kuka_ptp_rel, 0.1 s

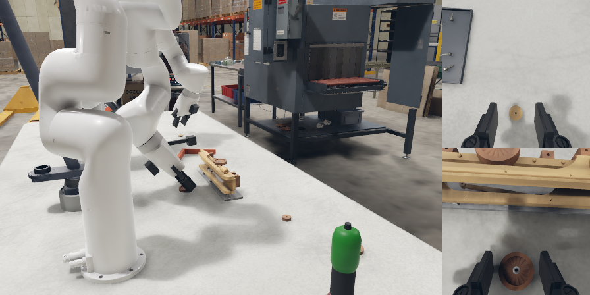R joints 43 10 21 148 -83 37 136, 296 -14 788, 59 -3 -80, 2 -100 5, 57. L joints 3 19 -28 126 -30 45 120, 443 596 832, -25 43 -87, 86 50 0, 45. Camera 37 -1019 1201, 34 90 -29, 94 -35 -1

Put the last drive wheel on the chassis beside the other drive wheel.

R: PTP_REL {A1 -0.04, A2 -0.41, A3 0.07, A4 0.14, A5 0.42, A6 -0.06, A7 -0.41}
R: GRIP(56.8)
